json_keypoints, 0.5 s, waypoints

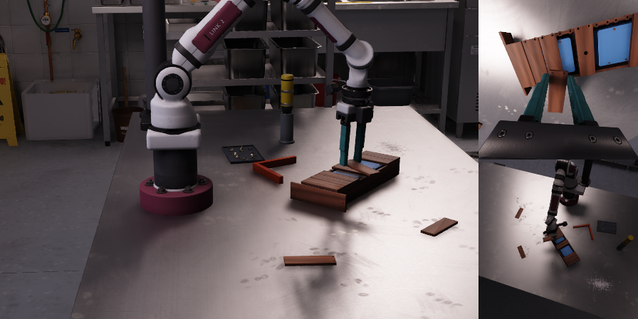R 409 8 93, -4 3 -100, 86 51 -2, 32. Camera 49 -1636 621, 6 95 -30, 100 -6 -1
{"arm": {"points": [414.5, 3.9, 212.9, 386.9, -5.5, 93.6, 432.1, 21.1, 92.6]}}

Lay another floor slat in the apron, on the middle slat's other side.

{"arm": {"points": [450.6, 117.2, 209.9, 428.0, 104.1, 90.2, 461.4, 140.5, 90.1]}}
